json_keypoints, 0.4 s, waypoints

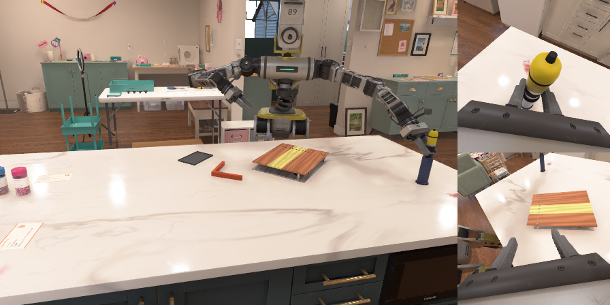R 381 -186 220, 15 80 -59, 98 -19 0, 69. L 678 544 137, 65 44 -62, 56 -83 0, 31. Base. Camera 1980 -114 559, -94 -10 -34, -11 99 2
{"right": {"points": [362.9, -282.0, 290.6, 337.1, -178.0, 220.4, 425.0, -194.9, 220.1]}, "left": {"points": [600.2, 491.2, 212.1, 692.1, 522.9, 137.2, 663.2, 565.4, 137.4]}, "base": [0.0, 0.0, 0.000]}

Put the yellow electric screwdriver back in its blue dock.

{"right": {"points": [363.0, -282.3, 290.7, 336.7, -178.3, 220.5, 425.2, -195.2, 220.1]}, "left": {"points": [600.9, 490.5, 213.0, 695.5, 517.0, 137.4, 660.5, 568.6, 137.4]}, "base": [-0.2, 0.0, 0.000]}
